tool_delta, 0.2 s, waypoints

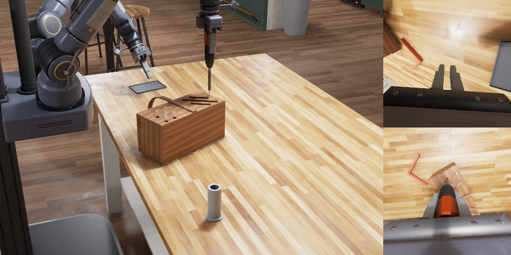R 59 572 1809, 0 100 0, 34 0 -94, 32. L -185 804 2168, 42 84 -36, -23 48 85, 11. Base. Camera 1673, 0 44 90, 100 1 0

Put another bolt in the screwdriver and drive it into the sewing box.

R500499499500500500469 L497530498489508535500 B500500500
